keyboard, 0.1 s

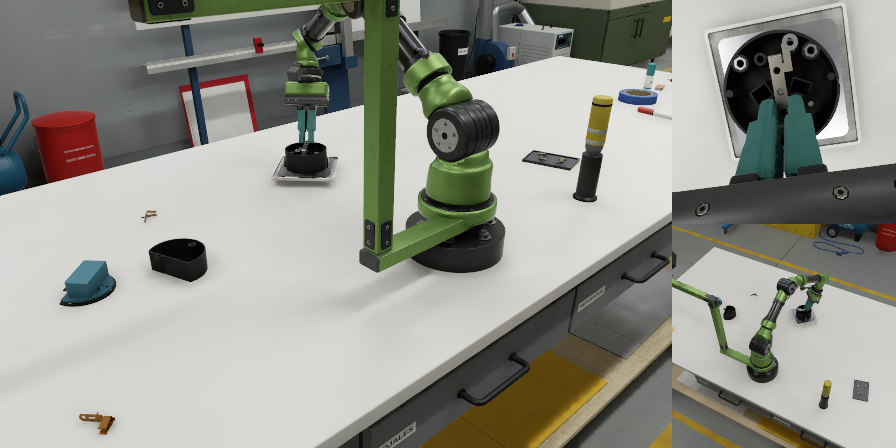R -73 427 1306, -3 94 -35, -100 0 9, 9. Camera 1269, -1 44 90, 100 2 0

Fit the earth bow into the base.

> d1 f2 x9
